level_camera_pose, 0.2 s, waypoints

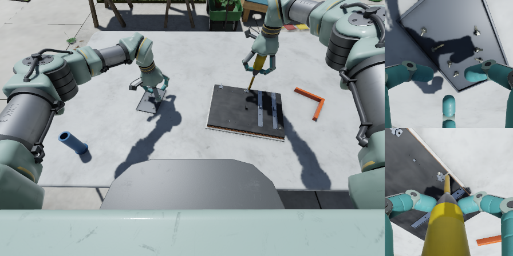R 268 471 564, 4 100 -4, 99 -3 12, 28, tips 0 -25 132, 18 10 132, -18 10 132. L -156 575 531, 8 99 7, -96 6 28, 43, tips 0 30 133, 26 -15 133, -26 -15 133. Base. Head 0 59. Camera 1368, 0 86 52, 100 0 0
R567618391504600496599497512028t500500500i500500500m500500500 L461644383508599507404506528043t500500500i500500500m500500500 B500500500 E500500

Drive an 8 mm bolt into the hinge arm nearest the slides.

R567618391503600496599497512013t501520488i474483475m523486478 L461644383508599507404506529044
